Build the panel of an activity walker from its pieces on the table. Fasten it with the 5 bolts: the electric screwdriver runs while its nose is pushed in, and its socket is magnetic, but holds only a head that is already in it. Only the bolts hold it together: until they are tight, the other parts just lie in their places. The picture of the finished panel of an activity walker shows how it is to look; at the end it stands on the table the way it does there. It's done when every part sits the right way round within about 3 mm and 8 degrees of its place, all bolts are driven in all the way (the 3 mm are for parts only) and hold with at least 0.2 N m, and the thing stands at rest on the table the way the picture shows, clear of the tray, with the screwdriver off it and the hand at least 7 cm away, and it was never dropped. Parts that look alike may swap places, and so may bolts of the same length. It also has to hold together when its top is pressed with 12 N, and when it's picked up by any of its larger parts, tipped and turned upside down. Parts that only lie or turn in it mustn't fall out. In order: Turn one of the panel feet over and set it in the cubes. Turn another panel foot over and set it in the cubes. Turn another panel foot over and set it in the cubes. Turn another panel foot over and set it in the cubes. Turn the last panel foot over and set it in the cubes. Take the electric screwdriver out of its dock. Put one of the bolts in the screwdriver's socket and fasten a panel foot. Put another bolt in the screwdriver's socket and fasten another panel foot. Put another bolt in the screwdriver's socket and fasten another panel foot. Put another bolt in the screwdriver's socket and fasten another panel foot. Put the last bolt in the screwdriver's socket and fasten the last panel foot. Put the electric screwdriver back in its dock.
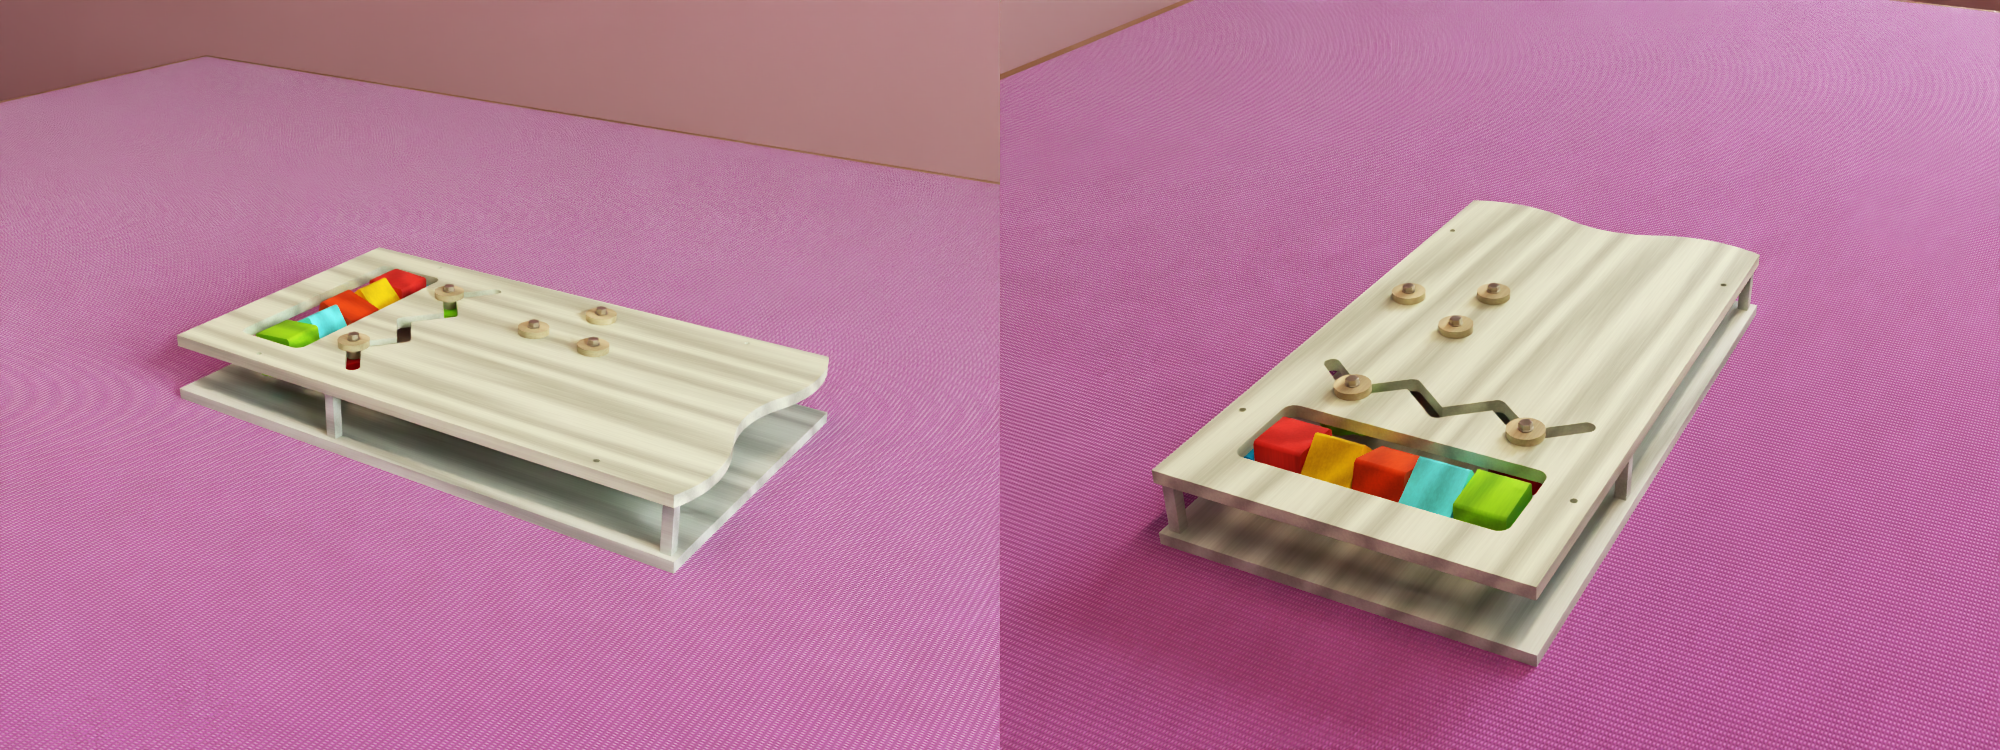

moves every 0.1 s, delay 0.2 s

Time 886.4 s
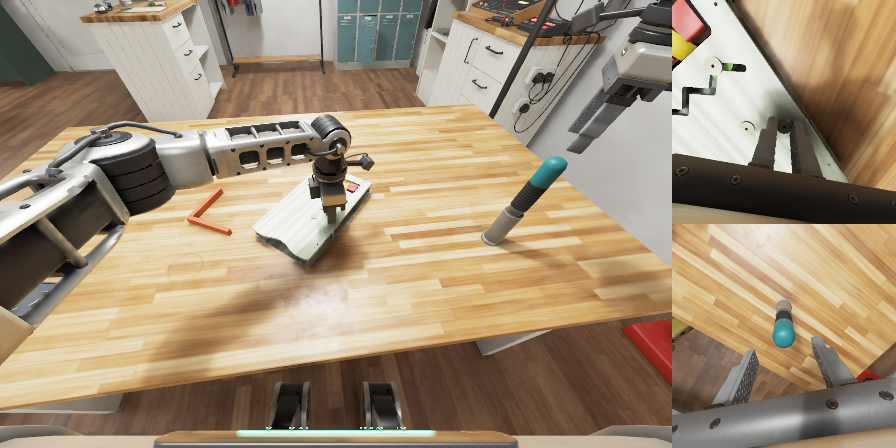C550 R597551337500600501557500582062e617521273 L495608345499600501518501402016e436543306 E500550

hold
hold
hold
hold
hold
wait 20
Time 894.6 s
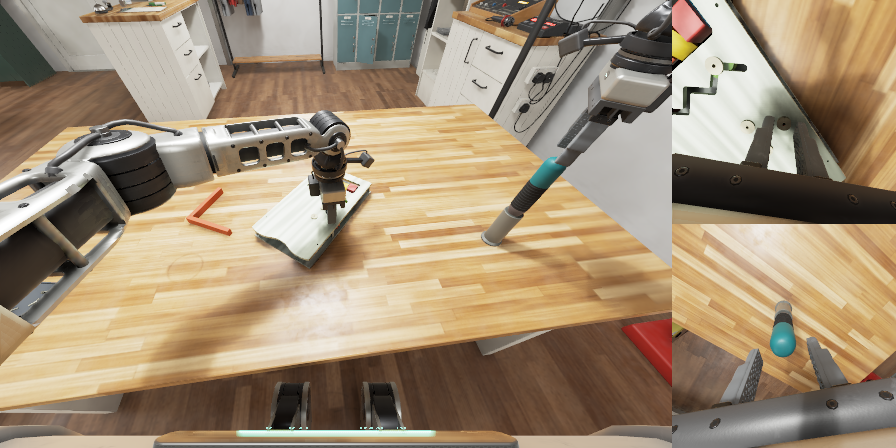C550 R597559337500600500557500582049e618524271 L495606345500600500517500402024e436543306 E500550

R499528500500500500500 L500482500
R499528500 L500490500
R500527499500500500497
R501521499
R501515500
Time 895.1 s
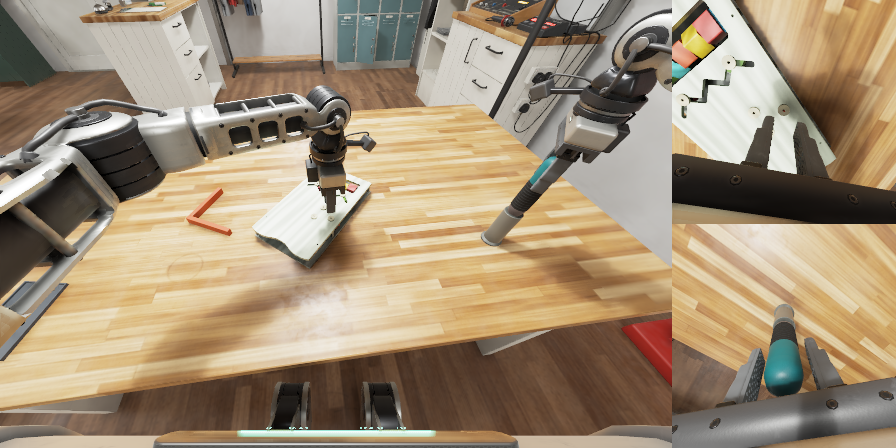C550 R597574337500600500557500582044e619529269 L495597345500600500518500402024e434538307 E500550

R501508500
R501504500 L500500500
hold
R500500500500500500503
R500500500500500500460
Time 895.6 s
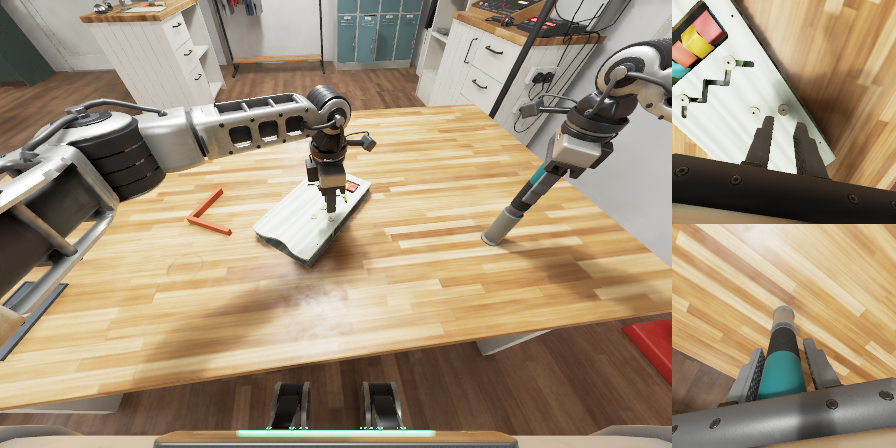C550 R597580337500600500557500582044e620531268 L495597345500600500518500402024e434538307 E500550

R500500500500500500460
R500500500500500500461
hold
hold
hold
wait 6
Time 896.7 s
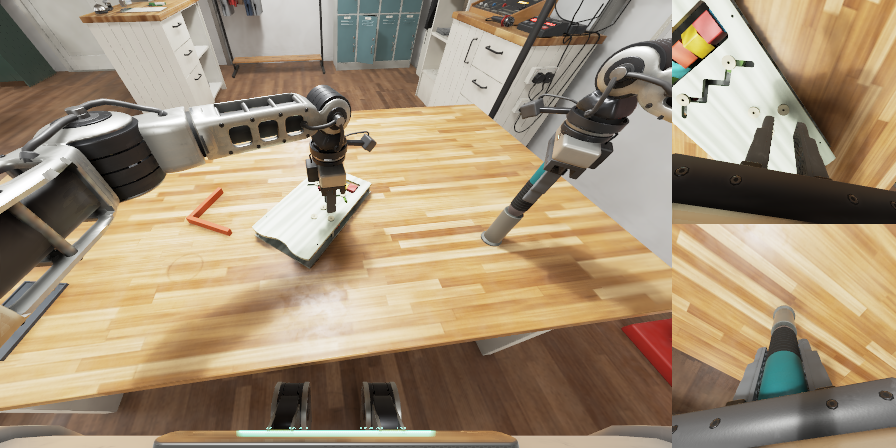C550 R597580337500600500557501582034e620531268 L495597345500600500518500402024e434538307 E500550

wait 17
R500497500 L498500500
R500492500 L493501501
R500481500 L482501501500499500503
R499468500 L470501502
R498462500 L459501503500498500495
R498461500 L452500502500498500500
R499463499 L449499502500498500500
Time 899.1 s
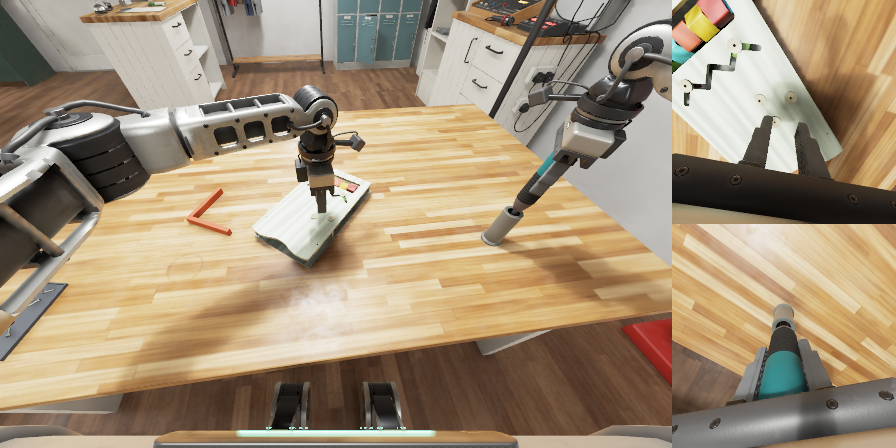C550 R597571337500600500557500582034e619528269 L486597346500600500519500402026e424538305 E500550

R500463498e497486504 L447500503500498500500
R497464499500499500500 L447501504500498500500
R491464502e493481509 L449501504500498500500
R480472507500497500500e489478512 L450501504499497500497
R466485513500495500500e484479517 L450499504499497500507
